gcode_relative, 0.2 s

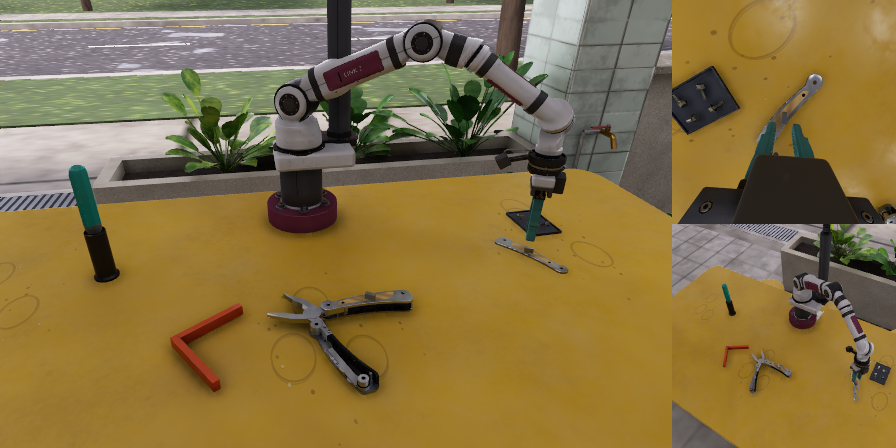R 258 455 55, 0 1 -100, 87 -49 0, 23. Camera 1041 -95 548, -87 15 -48, 17 99 0

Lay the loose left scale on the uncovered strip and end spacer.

G91 G1 X1.0 Y1.0 Z-6.1 A0.0 B0.0 C0.0 S19.5
